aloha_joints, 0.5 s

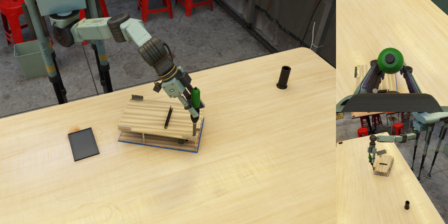R joints -41 110 92 42 104 84 127, 932 329 973, 32 46 -83, 80 -60 -2, 30. Torso joints 546. Base. Camera 1669 -11 1713, -69 23 -68, 34 94 -3
[-0.719, 1.913, 1.599, 0.735, 1.810, 1.467, 2.216, 0.25, 0.546, 0.000, 0.000, 0.000]

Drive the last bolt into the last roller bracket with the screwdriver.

[-0.719, 1.905, 1.599, 0.731, 1.807, 1.461, 2.218, 0.01, 0.546, 0.000, 0.000, 0.000]
